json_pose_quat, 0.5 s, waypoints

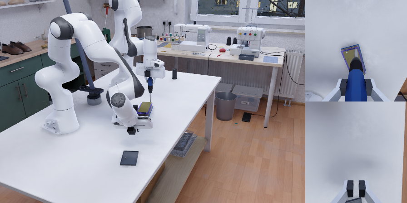R 532 -356 852, -1 54 -84, 97 21 12, 9. L 400 92 946, -1 -3 -100, 100 0 -1, 28. Camera 1158 -1452 1587, -40 82 -42, 90 42 -2
{"right": {"position": [0.532, -0.356, 0.852], "rotation": [0.180, -0.588, -0.757, -0.220], "gripper": 0.009}, "left": {"position": [0.400, 0.092, 0.946], "rotation": [0.006, 0.705, 0.709, -0.015], "gripper": 0.028}}

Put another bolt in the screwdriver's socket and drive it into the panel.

{"right": {"position": [0.544, -0.466, 0.819], "rotation": [0.043, -0.564, -0.823, -0.054], "gripper": 0.010}, "left": {"position": [0.401, 0.093, 0.943], "rotation": [0.007, 0.706, 0.708, -0.014], "gripper": 0.000}}
